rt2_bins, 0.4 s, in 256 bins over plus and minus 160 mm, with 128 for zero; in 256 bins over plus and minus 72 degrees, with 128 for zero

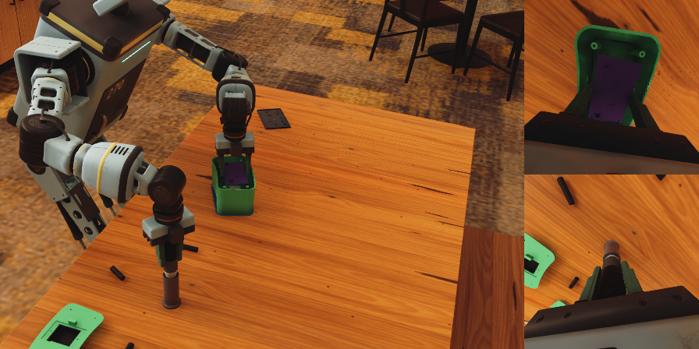R 518 -539 905, 1 0 -100, 60 80 0, 34. L 503 -57 860, 3 2 -100, 89 46 4, 66. Base. Camera 1042 -1597 1923, -24 80 -55, 95 32 6

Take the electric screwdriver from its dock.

0 128 128 128 128 128 128 255 128 128 87 128 128 128 122 128 128 128
